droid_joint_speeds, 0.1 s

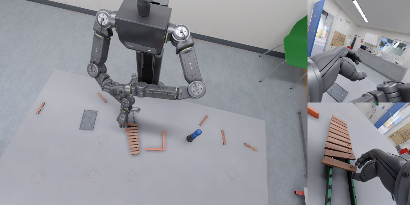R joints 39 13 -73 84 5 -79 82, 510 -10 32, -1 1 -100, 98 -22 -1, 22, tips 13 21 105, 20 56 105, 5 56 105, -8 34 56, -18 33 50. L joints 70 35 -93 117 127 8 5, 396 -121 346, -35 -89 -29, -83 44 -35, 32, tips 12 -17 104, 20 -62 106, 6 -62 105, -8 -34 55, -18 -33 50. Torso joints 784. Base. Camera 779 212 1137, -40 -6 -92, -25 97 5

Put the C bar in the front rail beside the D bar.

[0.04, -0.05, 0.03, -0.12, 0.03, 0.05, -0.04, 0.73, 0.000, 0.000, 0.000, 0.000, 0.000, 0.000, 0.000, 0.000, 0.000, 0.000, 0.000, 0.000, 0.000, 0.000, 0.000, 0.00, 0.00, 0.00, 0.00, 0.00, 0.00, 0.00, 0.60, 0.000, 0.000, 0.000, 0.000, 0.000, 0.000, 0.000, 0.000, 0.000, 0.000, 0.000, 0.000, 0.000, 0.000, 0.000, 0.000, 0.000, 0.000, 0.00]
